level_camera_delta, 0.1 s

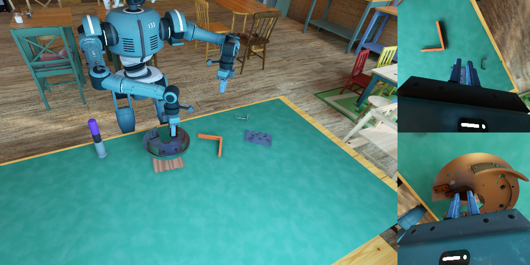R -82 745 844, 1 100 0, 29 -1 -96, 17. L 160 624 1057, 0 100 0, 42 0 91, 13. Base. Camera 876, 4 66 75, 100 -6 0

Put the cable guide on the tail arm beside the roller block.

R500502503500500500483 L500500500 B500500500
